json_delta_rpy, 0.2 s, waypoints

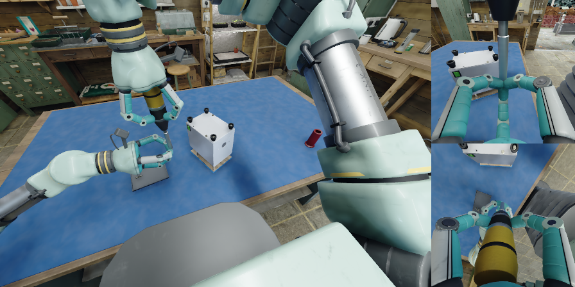R 417 12 354, 3 -3 -100, -100 5 -3, 30, tips 0 -30 134, 21 9 133, -13 10 131. L 424 5 223, 8 -98 -19, -85 -17 49, 0, tips 0 9 133, 7 -4 133, -6 -3 132. Base. Head -19 47. Camera 102 -24 572, 65 -22 -73, -32 -95 0

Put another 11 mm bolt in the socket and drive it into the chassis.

{"right": {"position": {"x": -0.5, "y": -1.3, "z": 0.1}, "rotation": {"roll": -0.2, "pitch": -0.2, "yaw": 11.8}, "grip": 0.11, "thumb": {"thumb_x": 0.0, "thumb_y": 16.1, "thumb_z": -8.2}, "index": {"index_x": -19.6, "index_y": -14.4, "index_z": -16.0}, "middle": {"middle_x": 15.9, "middle_y": -8.0, "middle_z": -13.3}}, "left": {"position": {"x": -0.1, "y": 0.0, "z": 1.0}, "thumb": {"thumb_x": 0.0, "thumb_y": -2.8, "thumb_z": -2.7}, "index": {"index_x": -5.3, "index_y": 4.5, "index_z": -4.5}, "middle": {"middle_x": 4.5, "middle_y": 2.1, "middle_z": -3.0}}, "base": {"forward": 0.0, "left": 0.2, "turn_left": 0.0}, "head": {"pan": 0.1, "tilt": 0.0}}
